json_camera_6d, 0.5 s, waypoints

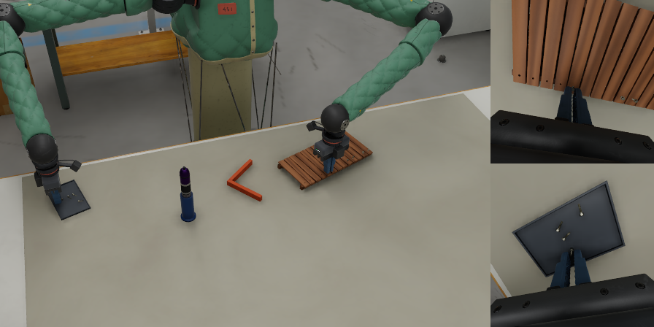R -597 110 1855, -1 73 68, 33 64 -69, 9. L 274 15 1924, 0 73 68, 82 -38 42, 4. Base. Camera 1357, 1 -74 -68
{"right": {"position": [-0.597, 0.110, 1.855], "rotation": [0.943, -0.221, 0.249, 0.333, 0.643, -0.690], "gripper": 0.009}, "left": {"position": [0.274, 0.015, 1.924], "rotation": [-0.567, -0.559, 0.605, 0.823, -0.384, 0.417], "gripper": 0.004}, "base": [0.000, 0.000, 0.000]}

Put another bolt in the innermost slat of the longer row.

{"right": {"position": [-0.597, 0.110, 1.855], "rotation": [0.943, -0.221, 0.249, 0.333, 0.643, -0.689], "gripper": 0.010}, "left": {"position": [0.274, 0.018, 1.926], "rotation": [-0.567, -0.559, 0.605, 0.824, -0.384, 0.417], "gripper": 0.000}, "base": [0.000, 0.000, 0.000]}
